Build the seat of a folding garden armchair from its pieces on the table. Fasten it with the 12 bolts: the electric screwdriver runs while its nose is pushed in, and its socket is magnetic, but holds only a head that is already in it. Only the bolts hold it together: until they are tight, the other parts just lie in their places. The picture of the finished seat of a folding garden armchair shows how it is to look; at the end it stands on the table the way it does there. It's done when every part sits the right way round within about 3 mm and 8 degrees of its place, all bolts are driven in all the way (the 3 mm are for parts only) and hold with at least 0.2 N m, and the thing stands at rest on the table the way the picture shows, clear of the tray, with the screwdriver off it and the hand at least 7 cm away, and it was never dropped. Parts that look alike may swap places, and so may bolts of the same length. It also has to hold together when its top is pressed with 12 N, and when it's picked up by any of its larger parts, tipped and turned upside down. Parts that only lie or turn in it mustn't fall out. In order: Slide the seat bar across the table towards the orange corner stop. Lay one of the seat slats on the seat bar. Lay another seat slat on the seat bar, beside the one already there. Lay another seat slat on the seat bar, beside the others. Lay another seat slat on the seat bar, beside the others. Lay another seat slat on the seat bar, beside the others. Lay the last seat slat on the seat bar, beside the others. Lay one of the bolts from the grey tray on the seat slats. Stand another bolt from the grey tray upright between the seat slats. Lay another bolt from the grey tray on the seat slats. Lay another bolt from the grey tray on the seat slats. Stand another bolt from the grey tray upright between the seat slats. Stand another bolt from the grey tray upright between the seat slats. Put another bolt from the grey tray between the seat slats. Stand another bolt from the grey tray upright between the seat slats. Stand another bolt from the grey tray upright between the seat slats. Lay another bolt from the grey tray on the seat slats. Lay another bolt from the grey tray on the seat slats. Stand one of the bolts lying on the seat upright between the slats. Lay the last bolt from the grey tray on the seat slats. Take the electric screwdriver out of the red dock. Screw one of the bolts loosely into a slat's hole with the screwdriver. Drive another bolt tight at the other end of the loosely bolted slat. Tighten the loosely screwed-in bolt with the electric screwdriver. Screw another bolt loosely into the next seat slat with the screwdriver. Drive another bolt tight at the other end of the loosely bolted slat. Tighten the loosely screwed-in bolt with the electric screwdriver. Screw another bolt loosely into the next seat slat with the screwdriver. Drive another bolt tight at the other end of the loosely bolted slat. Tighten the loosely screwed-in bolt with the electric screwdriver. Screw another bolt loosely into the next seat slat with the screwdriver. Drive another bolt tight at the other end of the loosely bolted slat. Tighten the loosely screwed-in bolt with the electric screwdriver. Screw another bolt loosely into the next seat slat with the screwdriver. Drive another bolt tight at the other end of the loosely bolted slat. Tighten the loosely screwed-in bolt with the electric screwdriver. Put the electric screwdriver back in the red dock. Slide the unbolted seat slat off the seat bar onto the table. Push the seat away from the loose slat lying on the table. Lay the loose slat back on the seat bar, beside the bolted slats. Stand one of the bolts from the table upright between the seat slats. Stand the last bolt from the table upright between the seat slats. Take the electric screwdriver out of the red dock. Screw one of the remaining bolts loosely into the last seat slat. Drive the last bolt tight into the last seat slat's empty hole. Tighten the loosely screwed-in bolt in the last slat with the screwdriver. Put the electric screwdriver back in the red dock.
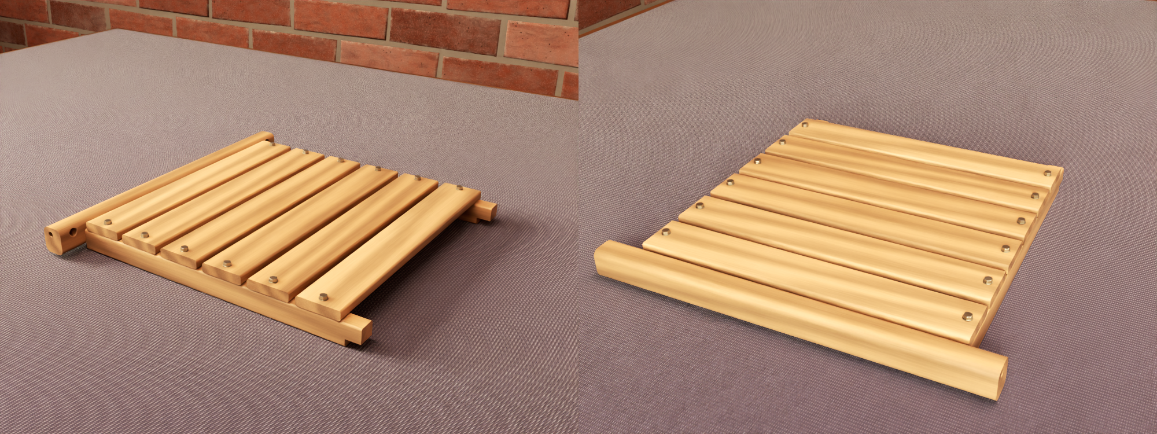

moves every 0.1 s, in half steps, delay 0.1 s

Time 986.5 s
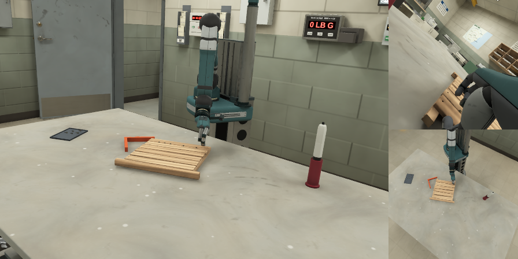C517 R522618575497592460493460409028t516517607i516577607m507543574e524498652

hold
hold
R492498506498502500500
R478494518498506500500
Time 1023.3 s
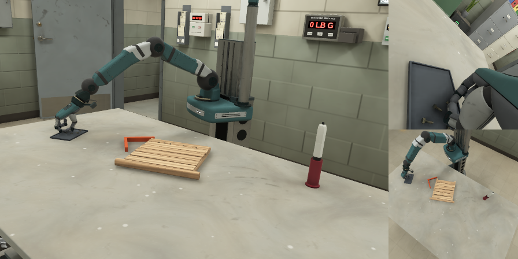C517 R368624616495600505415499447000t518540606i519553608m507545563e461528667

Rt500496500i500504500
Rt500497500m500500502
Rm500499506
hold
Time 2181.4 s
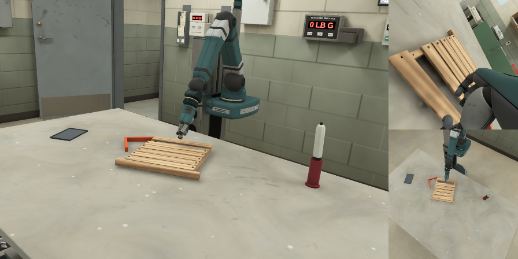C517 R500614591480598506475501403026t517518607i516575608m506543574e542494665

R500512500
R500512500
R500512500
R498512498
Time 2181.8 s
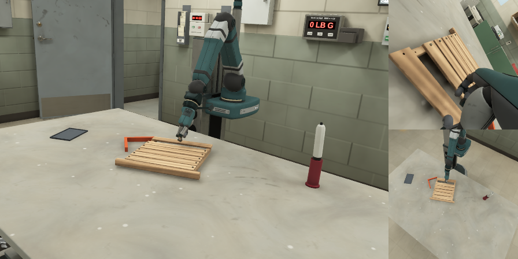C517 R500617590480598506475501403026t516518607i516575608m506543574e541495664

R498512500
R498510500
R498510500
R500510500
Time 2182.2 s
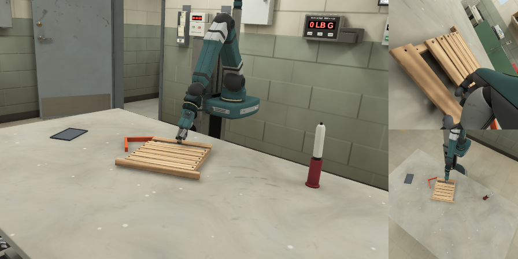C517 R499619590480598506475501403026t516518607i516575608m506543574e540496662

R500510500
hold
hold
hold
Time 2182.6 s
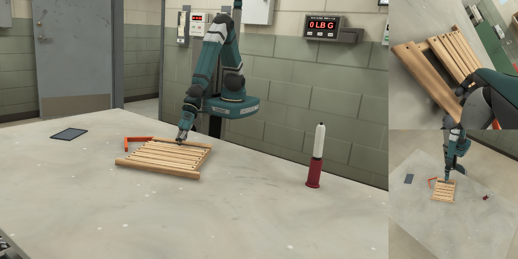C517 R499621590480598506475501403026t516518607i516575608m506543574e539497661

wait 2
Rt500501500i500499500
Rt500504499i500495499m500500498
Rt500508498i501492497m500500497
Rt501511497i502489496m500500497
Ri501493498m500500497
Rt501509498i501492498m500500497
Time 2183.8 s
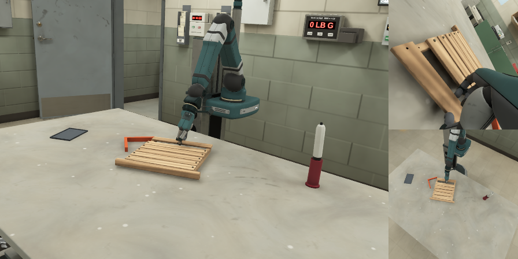C517 R499621590480598506475500403020t516523606i517571607m506544568e539497661

Rm500500497
Rm500500497
Rm500501498
hold
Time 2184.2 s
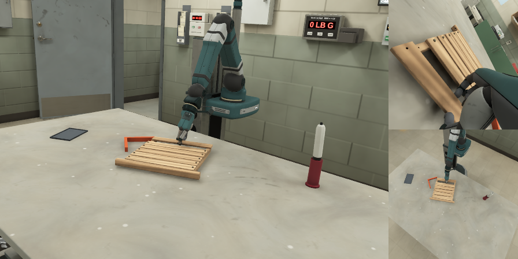C517 R499621590480598506475500403020t516523607i517571607m506545563e539497661

Rm500501499
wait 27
R500500500
R502490502
R506480506
R516480520t501511496
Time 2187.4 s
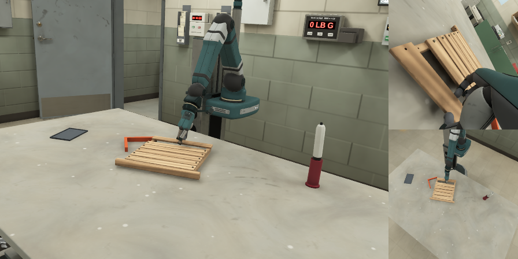C517 R500619591480598506475501403020t516523607i517571607m506545563e540496662

R524488532
R530496540500498500500
R532504540
R526518532
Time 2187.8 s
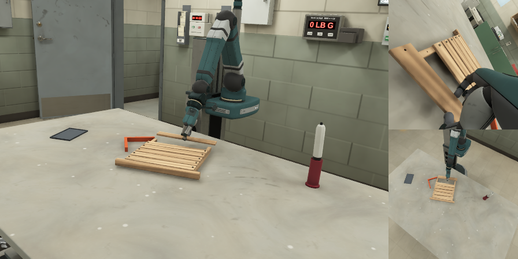C517 R505618598480598505476500403020t517523607i517571607m506545563e543492667

R516530522
R508532512
R504528506
R500520500
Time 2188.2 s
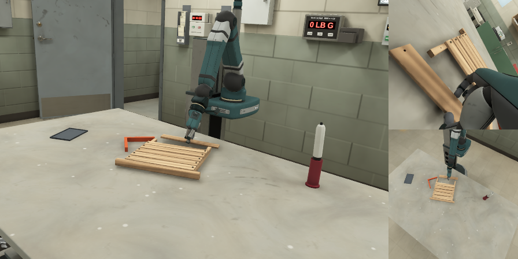C517 R508624601480598505476500403020t517523607i517571607m506545563e542494665

R500512498
hold
R500500500
hold
hold
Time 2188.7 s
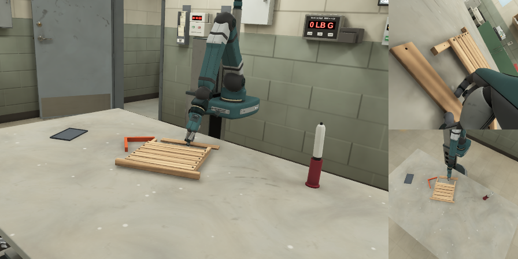C517 R508625601480598505476500403020t517523607i517571607m506545563e541495663

hold
Rt501509497i501491497
Rt500504499i500496499
Rt500499500i500501500
R500500502t500497500i500503500
hold
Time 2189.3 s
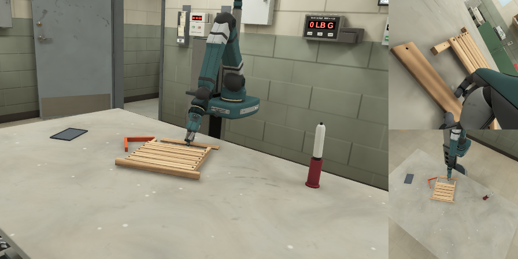C517 R508625601480598505476500403021t517522607i517571607m506545563e541495663

hold
Rt500498500i500503500m500500501
Rt499497500i499503500m500499505
Rm500498507
Rm500498508
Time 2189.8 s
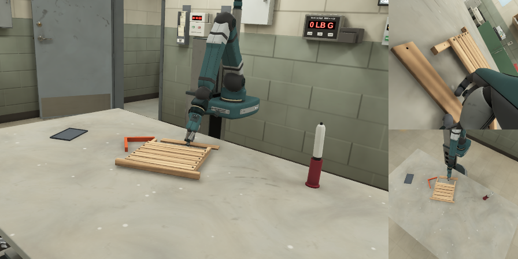C517 R508625601480598505476500403026t517519607i517576607m506545564e541495664

Rm500500506
Rm500501504
Rm500501503
hold
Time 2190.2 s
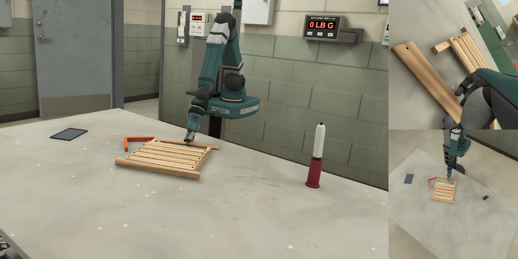C517 R508625601480598505476500403028t516517607i516576607m506543572e541495663

hold
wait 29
R500496500
R500482500
R502466500
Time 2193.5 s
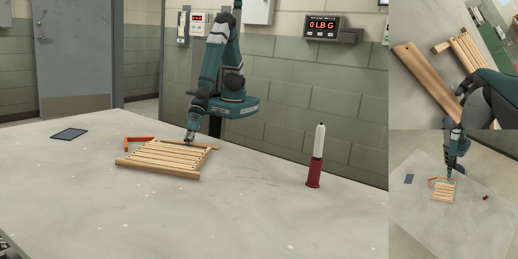C517 R508624601480598505476501403028t516517607i516577607m506544574e542494665

R502454500
R502452500
R500458500
R500470500
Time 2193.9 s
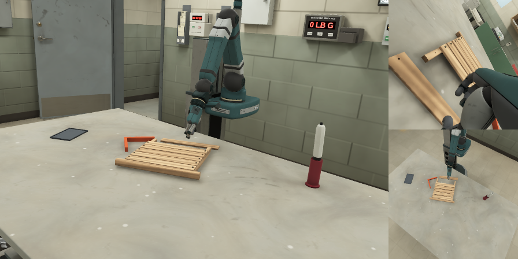C517 R508615601480598505476500403028t516517607i516577607m506544574e546490672

R498486498
hold
R500500500
hold
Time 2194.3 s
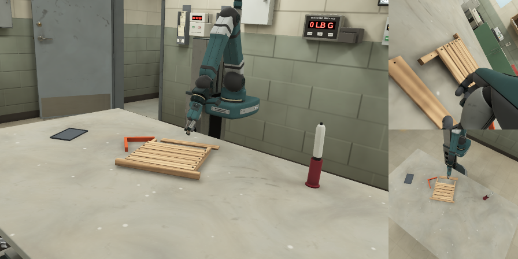C517 R508613601480598505476500403028t516517607i516577607m506544574e547489673

hold
hold
Rt503506501i501502503m500500499
Rt508521502i503514511m500498497
Rt515542497i506525514m499498495
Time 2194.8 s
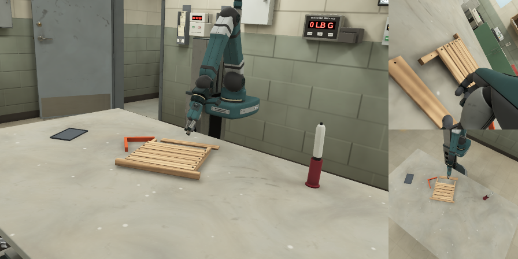C517 R508613601480598505476500403026t517520607i517578609m506544574e547489673

Rt514549491i510526510m499497492
Rt509537489i509519503m499498493
Rt504522489i507508500
Rt502512492i503503499m500499498
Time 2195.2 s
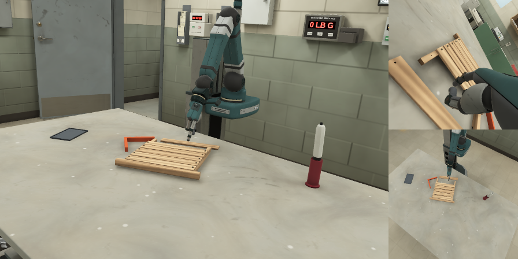C517 R508613601480598505476500403000t532568601i527608622m505542566e547489673

hold
Rt500503498m500500499
R500498498t500501499
R496492492502508492500
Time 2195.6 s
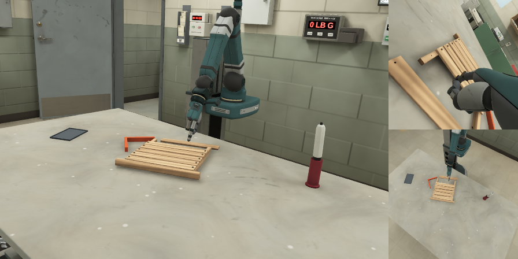C517 R508613601480598505476500403000t533577595i528609621m505541564e547489673

R490486486502520482500
R488482484502528478500
R490482482504528478500
R490482480504528478500
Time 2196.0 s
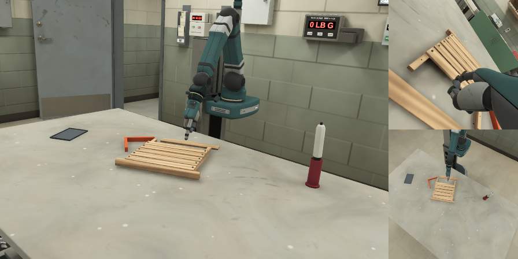C517 R507610599493599509463505407000t533578595i528610621m505541564e546489673

R490484482504526480500
R492488488502518488500
hold
hold
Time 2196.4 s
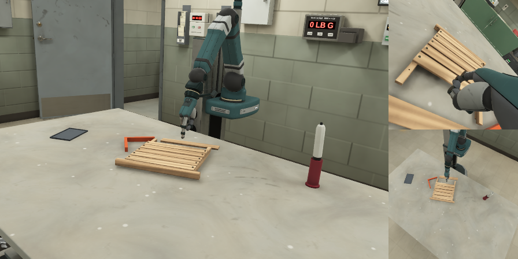C517 R505607596506599511450513414000t533578595i528610621m505541564e545490672

R500500502500500500500
hold
R502500500
hold
R500514500
R498530500
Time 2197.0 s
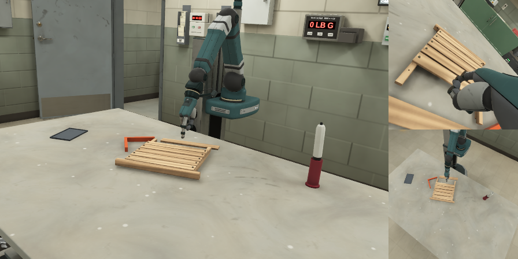C517 R506607596506599511450513414000t533578595i528610621m505541564e545490672

R500542500
R500542498
R500536498
R498528498
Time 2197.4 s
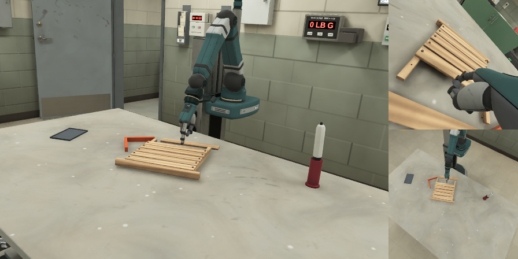C517 R506614596506599511450513414000t533578595i528610621m505541564e543493667

R498516492
R496506484
R494500478500498500500
R492500476
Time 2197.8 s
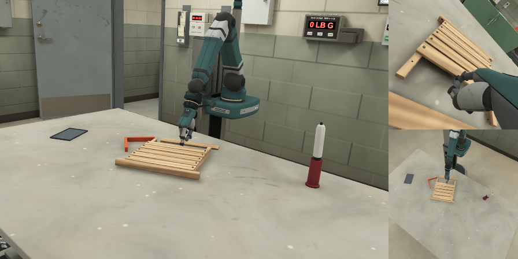C517 R505618594507599511450513414000t533578595i528610621m505541564e541495664

R492498476
R492498476i501505499
R492498476500498500500i502506498
R492498476
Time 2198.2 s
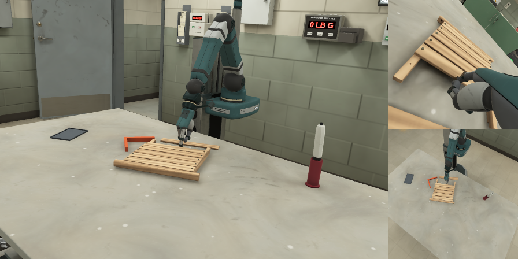C517 R503618589507599511451513414000t533578595i528607623m505541564e540497661

R490498474i502506498
R490496476i502507498
R492498476i502507498
R492498474i501506497
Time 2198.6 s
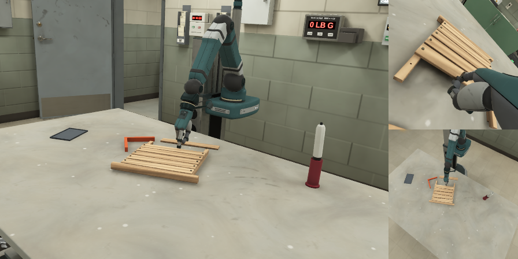C517 R501618584507599511452513414000t533578595i529610622m505541564e538499658

R494500476
R494498476498498502500i501504498
R494498476
R494498476
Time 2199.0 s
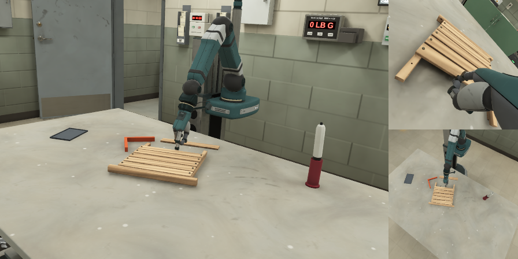C517 R500618580506599511452513413000t533578595i529611621m505541564e537501656

R492498476500500500500
R492498476i500503499
R492498476
R492498478
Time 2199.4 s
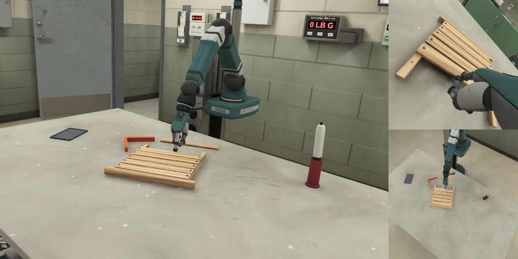C517 R498618575507599512453513413000t533578595i530612621m505541564e536504653

R492500480498498502500i499501499
R492498476
R494498478
R494498478i500503498
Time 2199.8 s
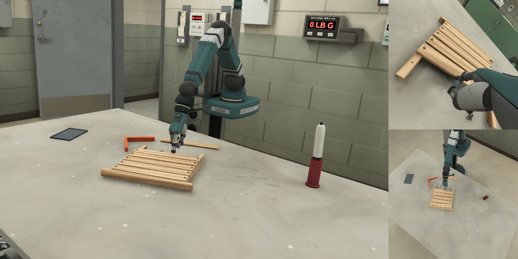C517 R497618571506599511454513412000t533578595i528609622m505541564e536505651

R496498486
R498498492
R500498498500500500500i501502499
Ri501502499
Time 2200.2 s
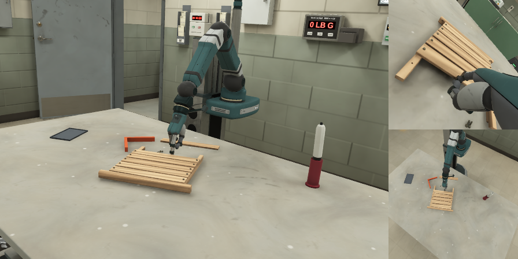C517 R496618568506599511454513412000t533578595i528609621m505541564e535507650

hold
Ri501502500
hold
hold
Ri501504499
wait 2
R500500498i501504498
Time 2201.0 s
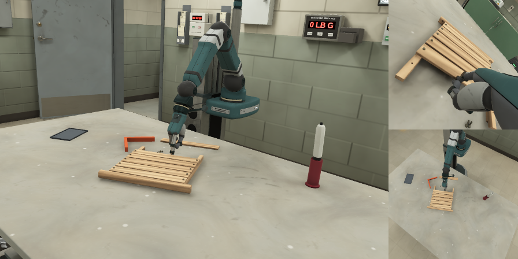C517 R496618568506599511454513412000t533578595i529609621m505541564e535507650

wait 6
Ri501505498
hold
hold
hold
hold
Ri501503499
hold
hold
hold
hold
Ri500503499
hold
hold
hold
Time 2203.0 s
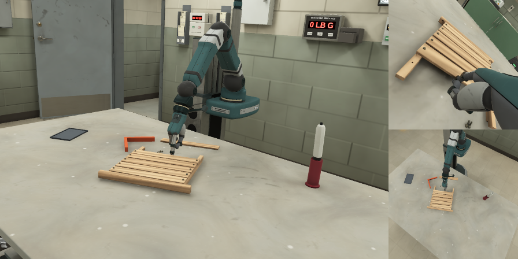C517 R496618568506599511454513412000t533578595i529611622m505541564e535507650

hold
Ri500502498
hold
Ri500503498
Ri500503499
Ri500502499
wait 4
Ri500503500
hold
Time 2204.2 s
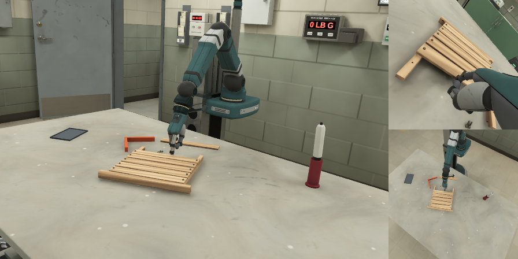C517 R496618568506599511454513412000t533578595i529610621m505541564e535507650

Ri500501500
hold
Ri500501499
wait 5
Ri501501500
hold
hold
hold
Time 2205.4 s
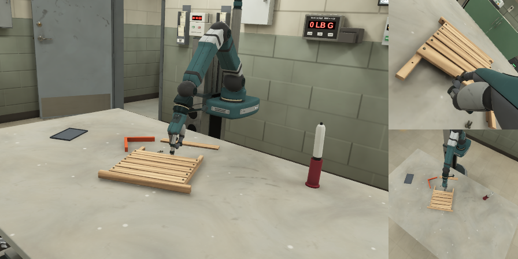C517 R496618568506599511454513412000t533578595i529610621m505541564e535507650

Ri500501500
hold
hold
Ri500502499
hold
hold
Ri500501499
hold
hold
Ri500501500
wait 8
R506500504
R516500514
R530500516500496500500i500499500
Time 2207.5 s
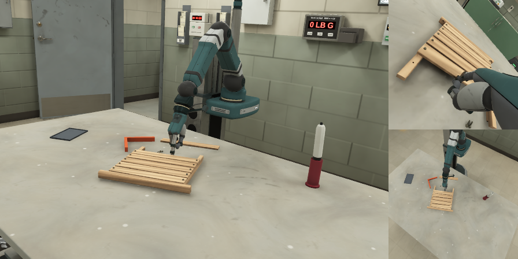C517 R497618568506599511454513412000t533578595i529611621m505541564e535507650

R546500504500492500500i500499500
R558502488500488500500
R564502478500486500500
R554502476500488500500
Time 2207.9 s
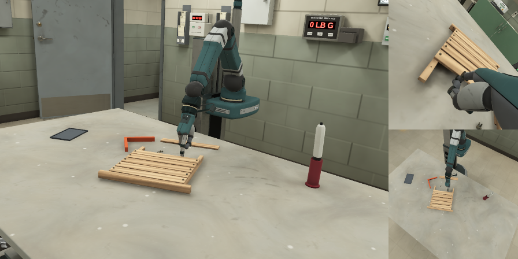C517 R508618568505599511460512409000t533578595i529610621m505541564e540504650

R530502476
R508502474
R498500476
R496500478
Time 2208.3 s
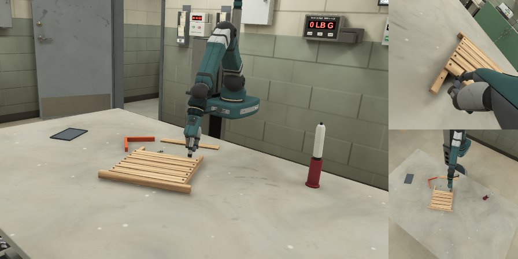C517 R511618563505599512463512408000t533578595i529609621m505541564e541506648

R494498478
R494500478500500500500
R492500478i500505498
R492498480
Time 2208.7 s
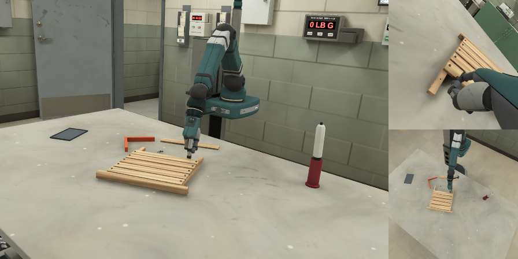C517 R510618559505599512463513408000t533578595i529606623m505541564e541508646

R490498480i500506498
R490500480
R492500480i500506498
R492498478i500507498
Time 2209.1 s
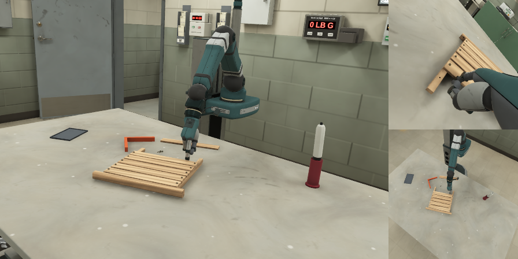C517 R509618555505599512463513408000t533578595i528608622m505541564e540511643

R492498480
R494498484i501506498
hold
Ri500503498
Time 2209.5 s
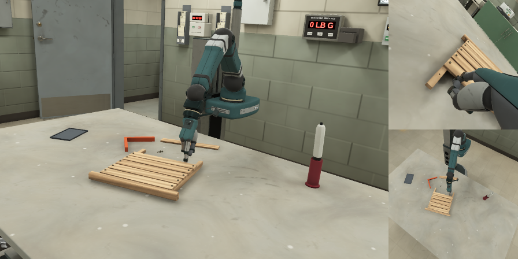C517 R508618552505599512463513408000t533578595i529612621m505541564e539513642

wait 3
Ri500502499
hold
hold
Ri500501499
Ri500501500
hold
Ri500501500
hold
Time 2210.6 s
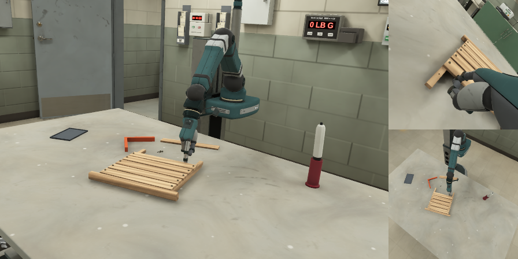C517 R508618552505599512463513408000t533578595i528611621m505541564e539513642

Ri499500500
hold
Ri500499500
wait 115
R500498500
R500482500
R500462504
R496450516
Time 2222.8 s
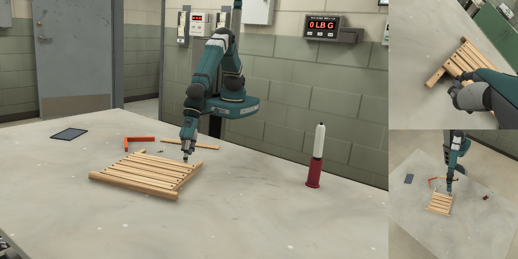C517 R507615552505599512463513408000t533578595i529610621m505541564e539512642

R490452532500504500500
R476470552498508500500
R464492568498510502500
R458508580498512502500
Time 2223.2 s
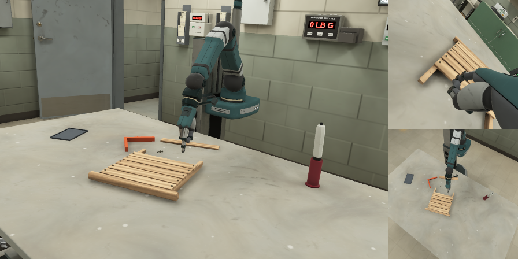C517 R504608560505599510460511409000t533578595i529610621m505541564e540505649

R458514584498514500500
R458518586498516500500
R458518586498516502500
R456518584498516502500
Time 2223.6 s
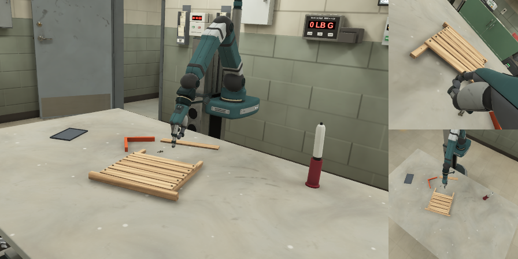C517 R496611577505600508450509414000t533578595i529610621m505541564e538500657

R456518580498516502500
R466526562500512502500
R480532540
R492532520502502500500
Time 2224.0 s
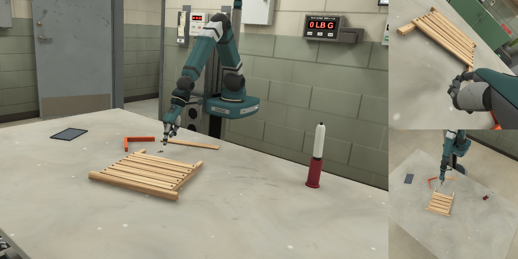C517 R489615591504600506442507419000t533578595i529610621m505541564e536497663

R496526506
R498518498
R498510492
R498502488
